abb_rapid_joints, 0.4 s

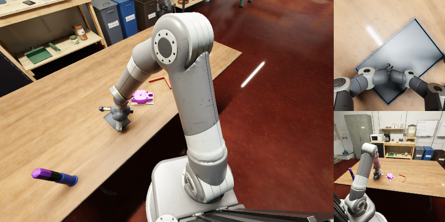R joints -11 30 27 119 -8 24 34, 467 341 10, 8 30 -95, 99 -10 5, 0, tips 0 -13 158, 30 106 171, 0 9 161, -30 116 164. Torso joints 623. Base. Camera 10 143 720, 56 -11 -82, -19 -98 0
MoveAbsJ [-10.9,29.5,26.6,118.7,-8.0,24.2,33.7], vmax, fine, tool0;
g_MoveTo 0.0;
Set_thumb [0.0,-12.9,158.4];
Set_index [30.3,105.6,170.7];
Set_middle [0.0,9.3,160.5];
Set_ring [-30.3,116.4,164.0];
Set_torso [622.5];
Set_base [0.0,0.0,0.0];

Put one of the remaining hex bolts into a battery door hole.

MoveAbsJ [-10.3,29.4,27.2,118.5,-7.7,25.1,33.1], vmax, fine, tool0;
Set_thumb [0.0,-10.8,156.9];
Set_index [30.3,105.5,170.6];
Set_middle [0.0,4.5,158.2];
Set_ring [-30.3,109.6,168.7];
Set_base [-0.1,0.0,0.0];
